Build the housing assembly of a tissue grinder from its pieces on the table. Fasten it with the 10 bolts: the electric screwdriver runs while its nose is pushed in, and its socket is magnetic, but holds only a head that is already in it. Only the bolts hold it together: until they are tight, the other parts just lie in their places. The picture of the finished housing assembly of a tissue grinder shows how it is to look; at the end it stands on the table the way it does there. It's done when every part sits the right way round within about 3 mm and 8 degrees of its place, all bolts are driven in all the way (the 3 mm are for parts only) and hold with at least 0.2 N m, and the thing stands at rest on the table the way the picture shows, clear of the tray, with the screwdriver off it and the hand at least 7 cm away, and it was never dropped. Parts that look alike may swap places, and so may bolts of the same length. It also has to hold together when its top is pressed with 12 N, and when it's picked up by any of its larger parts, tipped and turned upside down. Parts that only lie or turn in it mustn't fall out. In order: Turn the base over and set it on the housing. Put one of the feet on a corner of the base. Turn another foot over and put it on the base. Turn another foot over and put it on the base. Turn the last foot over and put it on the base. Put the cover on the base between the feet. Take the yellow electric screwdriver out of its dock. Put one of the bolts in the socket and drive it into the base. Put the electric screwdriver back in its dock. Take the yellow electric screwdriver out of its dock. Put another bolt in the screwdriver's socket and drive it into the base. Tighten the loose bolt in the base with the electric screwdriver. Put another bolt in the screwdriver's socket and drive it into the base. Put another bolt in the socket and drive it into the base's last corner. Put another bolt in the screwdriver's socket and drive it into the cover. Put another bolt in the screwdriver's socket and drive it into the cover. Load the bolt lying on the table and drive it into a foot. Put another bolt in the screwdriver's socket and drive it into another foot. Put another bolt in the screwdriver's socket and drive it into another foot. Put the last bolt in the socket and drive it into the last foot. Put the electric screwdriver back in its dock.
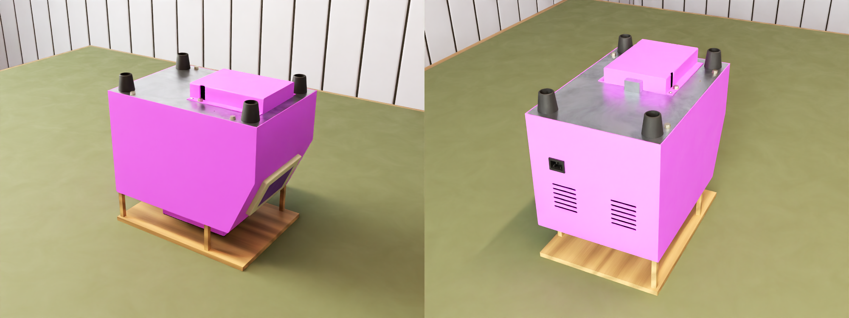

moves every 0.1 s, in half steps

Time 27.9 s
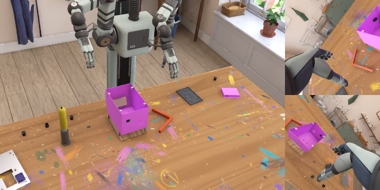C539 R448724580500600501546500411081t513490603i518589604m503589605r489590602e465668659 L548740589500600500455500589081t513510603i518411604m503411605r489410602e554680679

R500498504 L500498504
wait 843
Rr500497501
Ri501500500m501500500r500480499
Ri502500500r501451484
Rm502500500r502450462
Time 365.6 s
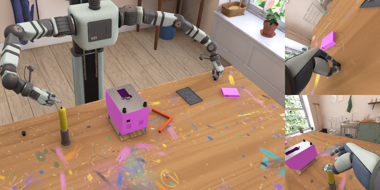C539 R419738522560562551565500424023t512515605i513564605m505537562r492534555e360696586 L640805674500600500442500581006t514474605i513447605m506463556r491465549e566723702

hold
hold
hold
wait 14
Lt500494499i501507498
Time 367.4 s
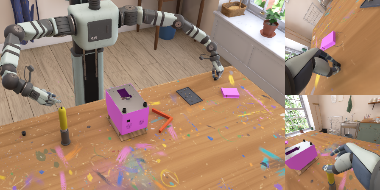C539 R419738522560562551565500424023t512515605i513564605m505537562r492534555e360696586 L640805674500600500442500581006t514474604i513447605m506463556r491465549e566723702

hold
hold
hold
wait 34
Lt501493498
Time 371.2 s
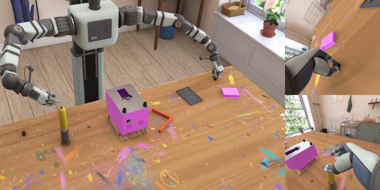C539 R419738522560562551565500424023t512515605i513564605m505537562r492534555e360696586 L640805674500600500442500581007t513474605i513447605m506463556r491465549e566723702

hold
hold
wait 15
Lt500493499
hold
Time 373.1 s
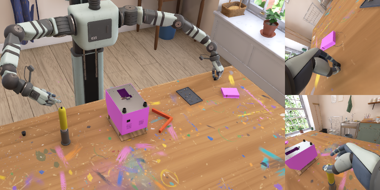C539 R419738522560562551565500424023t512515605i513564605m505537562r492534555e360696586 L640805674500600500442500581006t513474605i513447605m506463556r491465549e566723702

Lt500493498
hold
hold
hold
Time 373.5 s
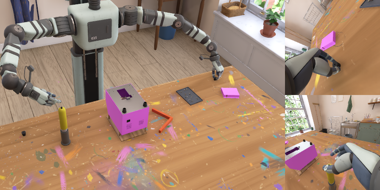C539 R419738522560562551565500424023t512515605i513564605m505537562r492534555e360696586 L640805674500600500442500581006t513474605i513447605m506463556r491465549e566723702

hold
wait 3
R500498502500502500500t500503500i499498500 L498496500
R503498506502502502500i500498500 L498486500
R507498509504502502500t500507499i500494499m500500498r500500498 L494472499
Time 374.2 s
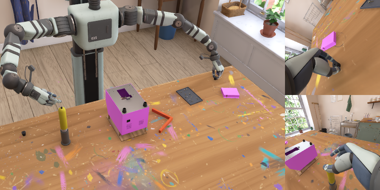C539 R419738522560561551564501423020t513517605i513562605m505536562r492534555e360696587 L640803673500600500442500581006t513474605i513447605m506463556r491465549e567722702

R515498512506504503500t501507499i501494499m500500497 L485458492496502500500
R524500518509506505500t500499500i500499500m500500501r500500501 L472448485492506501500
R528498521511506505500t500497500m500500502 L457444474486508503500
R533498523513508505500 L442446464482510504500
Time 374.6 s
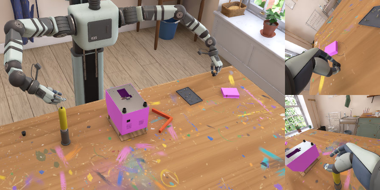C539 R425738525560560553561509421017t513519604i513560605m505536562r492534556e361691588 L633793669499600492445506583006t513474604i513447605m506463556r491465549e566708703

R535498524515508504500 L429454453478514504500
R535500526515508504500 L422462446477516507500
R533500525515508504500 L420466446475516509500
R535498524515508504500 L420466446475516509500
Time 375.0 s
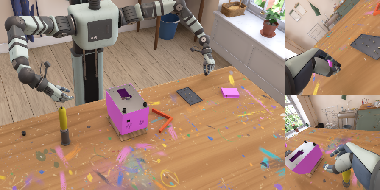C539 R433738531562556556555520419018t513518604i513560605m505536562r492534556e362687589 L616785657492597475454519587006t513474604i513447605m506463556r491465549e564697704

R535498524514508502500 L420466446475516509500
R533500525514508502500 L420466446475516511500
R533500525516508502500 L418466447475516511500
R535498526516508502500 L418466447477516511500
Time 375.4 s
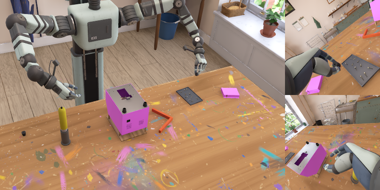C539 R441738536564550558550531419018t513518604i513560605m505536562r492534556e364684589 L599777644482590460462532587006t513474604i513447605m506463556r491465549e563693704

R535498524514508500500 L420466446477514513500
R535498524514508500500 L422466444475516513500e499500506
R533500525516510500500 L422466444475516513500
R533500525516510498500 L422468446477516515500t501493499
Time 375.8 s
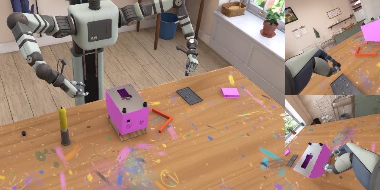C539 R449738541568543559544540420018t513518604i513560605m505536562r492534556e365682589 L581770631469579448469543584006t513474604i513447605m506463556r491465549e563692705

R535498524514508498500 L420468444479516514500
R533500525514508498500 L420468444479516514500
R533500525516508498500 L422468444478514516500t501493498
R533500525516508498500 L422468446478514516500
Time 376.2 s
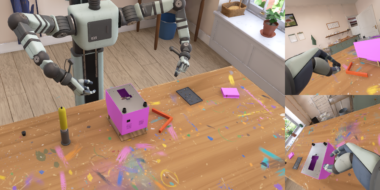C539 R457738546572536560540549423018t513518604i513560605m505536562r492534556e367682589 L564763619454566440472553580006t513474605i513447605m506463556r491465549e564694703

R535498524514508497500 L420468446480516516500
R533500525514510497500 L420468444480516516500
R533500525515510494500 L421468442480516518500
R533500525515508494500 L422470444482516518500
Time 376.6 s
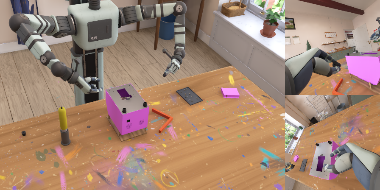C539 R465737551577527558536556426018t513518604i513560605m505536562r492534556e368683588 L546756606439550438474561575006t513474605i513447605m506463556r491465549e566700697

R533500525515508494500 L422470444482514518500
R535498526513508495500 L422468444482514518500
R533500527513508495500 L420468444484514520500
R533500527513510493500 L420468444484516520500
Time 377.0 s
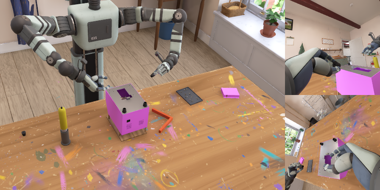C539 R473737556581518556534563430018t513518604i513560605m505536562r492534556e370684586 L529749593427533440473567570006t513474605i513447605m506463556r491465549e565706683

R533500525513510493500 L421470442484516520500
R533500525513508493500 L421472442484514522500e483548433
R533500525513508493500e513516487 L422472444484514522500e479554440
R533500527513508491500 L424472448486514522500e474556442
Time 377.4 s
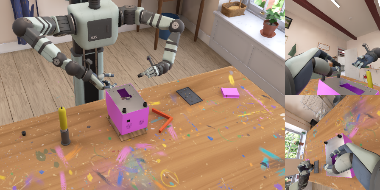C539 R480738561586507551533568435018t513518604i513560605m505536562r492534556e373685583 L512743580416513447470570565006t513474605i513447605m506463556r491465549e562715668

R529502523511508493500 L430474451488514519500
R524498520509508493500 L443474458490510515500
R518502516508506495500 L457484472493506511500
R511498511 L472488483495504509500
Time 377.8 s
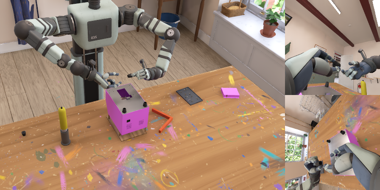C539 R485737564588500548533571438018t513518604i513560605m505536562r492534556e375687582 L500738572412501452467571562006t513474605i513447605m506463556r491465549e555723657

R505498508
hold
hold
hold
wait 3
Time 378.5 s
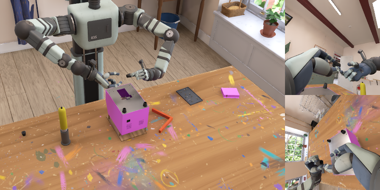C539 R486737564588500548533571438018t513518604i513560605m505536562r492534556e376687581 L500737572412499453466571562006t513474605i513447605m506463556r491465549e554724656

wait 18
Lt500493498
hold
hold
hold
hold
hold
hold
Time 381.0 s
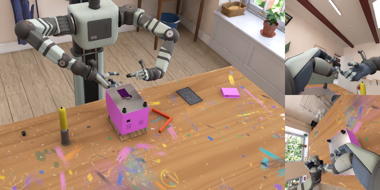C539 R486737564588500548533571438018t513518604i513560605m505536562r492534556e376687581 L500737572412499453466571562006t513474605i513447605m506463556r491465549e554724656

R504498504
R511496509
R522496516
R532498521500502500500 Lt501493498
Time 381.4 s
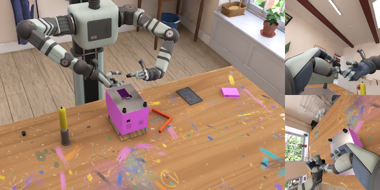C539 R489737566588500547533571438018t513518604i513560605m505536562r492534556e378687581 L500737572412499453466571562006t513474605i513447605m506463556r491465549e554724656

R539498522 Li500506499
R536498520
R528498517
R515498512 L498498502i501507498
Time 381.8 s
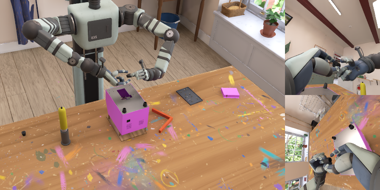C539 R496737570588500547533571438018t513518604i513560605m505536562r492534556e384686580 L500737572412499453466571562006t513473604i513446606m506463556r491465549e554724656

R507498507
Lt500494499
hold
Rt500502500i500499500
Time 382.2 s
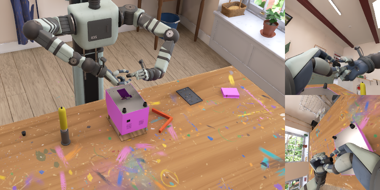C539 R497737570588500547533571438018t513518604i513560605m505536562r492534556e385686579 L500737572412499453466571562006t513474605i513447605m506463556r491465549e554724656

Rt500505500i500496500
hold
Rt500504500i500496500
Rt500504500i500496500
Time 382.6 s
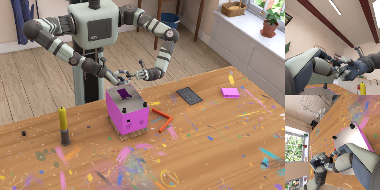C539 R497737570588500547533571438010t513523604i513556605m505536562r492534556e385686579 L500737572412499453466571562006t513474605i513447605m506463556r491465549e554724656

Ri500496500
Rt500503500i500496500
Rt500499500i500495500
Rt500501500i500499500
Rt500506498i500495498m500500498r500500498
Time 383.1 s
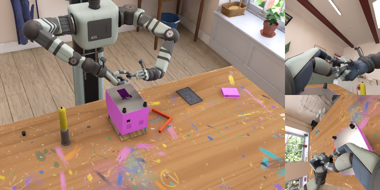C539 R497737570588500547533571437008t513524605i513553606m505536562r492534556e385686579 L500737572412499453466571562006t513474605i513447605m506463556r491465549e554724656

Rm500500497
Rt501507498i501495498r500500497
Rm500500497 Lt501493498
Ri501494499r500500498
Rt500506499m500500497r500500498
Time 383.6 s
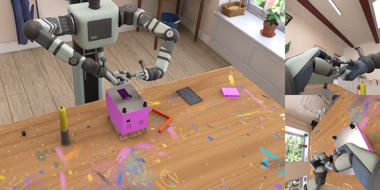C539 R497737570588500547533571438006t513526604i513553605m505537559r492534553e385686579 L500737572412499453466571562006t513474605i513447605m506463556r491465549e554724656

Rr500500498
Rr500501498
hold
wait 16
Lt500494498
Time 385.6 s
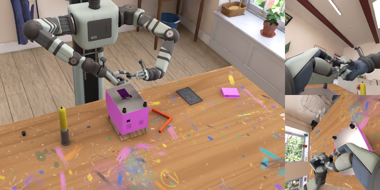C539 R497737570588500547533571438006t513526604i513552605m505537556r492535550e385686579 L500737572412499453466571562006t513474605i513447605m506463556r491465549e554724656

Rt501506499
hold
Lt500497499i500503499
Lt500500501i500499500
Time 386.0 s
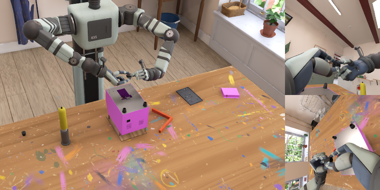C539 R497737570588500547533571438006t513526605i513552605m505537556r492535550e385686579 L500737572412499453466571562006t513474604i513447605m506463556r491465549e554724656

Lt500501500
Li500499500
Lt500501500i500499500
Lt500502500i500498500
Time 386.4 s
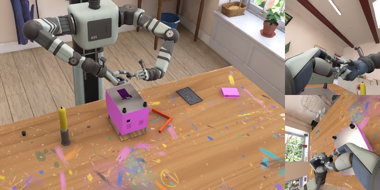C539 R497737570588500547533571438006t513526605i513552605m505537556r492535550e385686579 L500737572412499453466571562009t513476605i513445606m506463556r491465549e554724656

Lt500505500i500495500m500500501r500500501
Lt500508500i500493500m500500502r500501503
Lt500508500i500493500r500501504
Lm500500504r500501504
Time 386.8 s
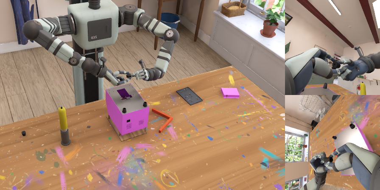C539 R497737570588500547533571438006t513526605i513552605m505537556r492535550e385686579 L500737572412499453466571562019t513483605i513438606m506464558r491466552e554724656

Lm500500504r500500503
hold
Lr500500501
Lm500500501
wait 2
R498498502
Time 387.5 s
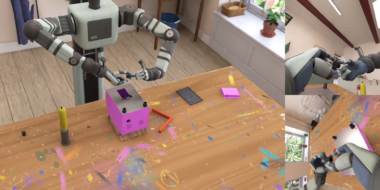C539 R497737570588500547533571438006t513526605i513552605m505537556r492535550e385686579 L500737572412499453466571562023t512485605i513436606m505464562r491466555e554724656

R496498500
R492498499 L504498504
R483498496498496502500t500506498 L511498509
R477500492493490509500 L524498516e515506527
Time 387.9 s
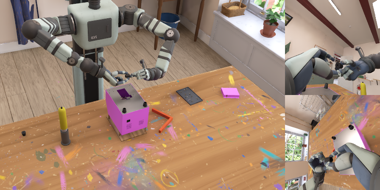C539 R494737569587502549533571437006t513526604i513553605m505537556r492535550e384685580 L501737573412500453467571562023t512485605i513436606m505464562r491466555e555723657

R475502493490482517500 L539498524502500498500
R477502496483474526500 L556498532506498495500
R480504500475466533500 L568498537511498493500
R482502502469462533500 L575496538517498488500
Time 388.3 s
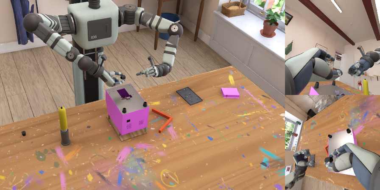C539 R489739568572527563533567434006t512526604i513553605m505537556r492535550e386678583 L514737579413506452469568566023t512485605i513436606m505464562r491466555e560720666

R484504504467458534500 L579496538521496486500
R485504506463458532500 L578496536525496485500e524454574
R485506506461458530500 L576496536527496485500
R483506508459460527500 L579496538527496485500
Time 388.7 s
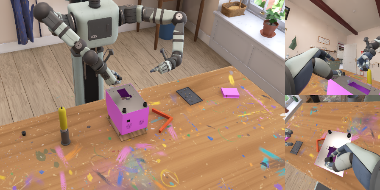C539 R485741569541559569540556428006t512526604i513553605m505537556r492535550e397667588 L532737587416524452473558577023t512485605i513436606m505464562r491466555e566710683

R483506508458460523500 L578498536529496487500
R483506508456458519500e543470542 L578496534529496487500
R481508510453458515500 L578496534529498489500
R481508510453460511500 L576496534529498491500
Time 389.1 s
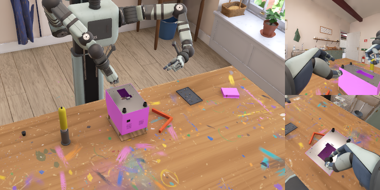C539 R481744571513584553557537427006t512526604i513552605m505537556r492535550e406660597 L549738594419541457476543587023t512485605i513436606m505464562r491466555e566703696

R481506510453458509500 L576494534529496491500
R479508510452458505500t501505499 L574496534529496491500
R477510513452458501500 L576496534531496493500
R477514511455462497500 L576496534532496495500
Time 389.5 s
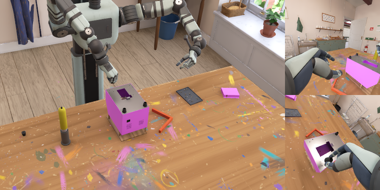C539 R476746572498598521577515438006t513526604i513552605m505537556r492535550e409653606 L567738602423554466474523594023t512485605i513436606m505464562r491466555e565697701

R479520508461466496500 L578498534530498497500
R485524508469474495500 L572498530528498497500
R488528505479482496500 L563498525526498497500
R492526505490490497500 L546498519520498500500
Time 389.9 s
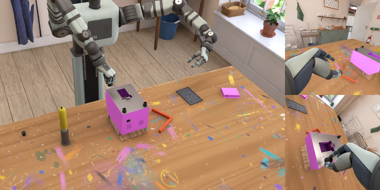C539 R474752572500600501587501451006t513525604i513552605m505537556r492535550e409652607 L582738608424561476473504596023t512485605i513436606m505464562r491466555e564695698

R494520503 L530500513512498501500
R498512502 L513498509506500499500
R498504502
hold
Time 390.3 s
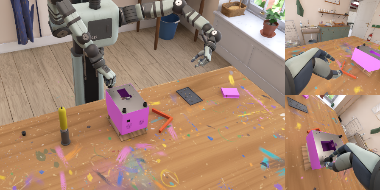C539 R474754573500600500588500452006t513525604i513552605m505537556r492535550e410653606 L586738610424562478473500596023t512485605i513436606m505464562r491466555e565695695

R496498500
hold
L496498500
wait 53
R498504500
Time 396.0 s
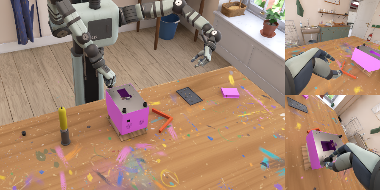C539 R474754572500600501587500452006t513525604i513552605m505537556r492535550e409653606 L585738610424562478473500596023t512485605i513436606m505464562r491466555e565695695

R500510498
R500518498498500498500
R500522498
R498520500
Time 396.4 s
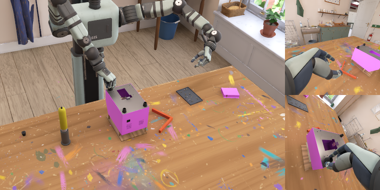C539 R474759572501600500588499452006t513525604i513552605m505537556r492535550e411655603 L586738610424562478473500596023t512485605i513436606m505464562r491466555e565695695

R498512500t501505499i501496499
R498506500t500502500i500498500
Rt500499500i500501500
hold
R496500500t500499500i500501500
